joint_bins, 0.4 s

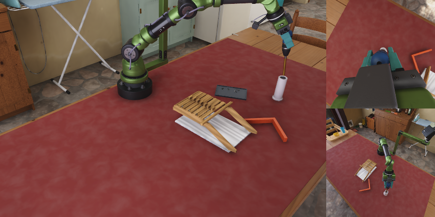R joints -33 44 21 45 -37 69 -12, 497 438 281, 42 37 -83, 66 -75 0, 41. Camera 985 -755 771, -59 56 -58, 69 73 1

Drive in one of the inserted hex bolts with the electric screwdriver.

141 104 128 162 134 118 138 2
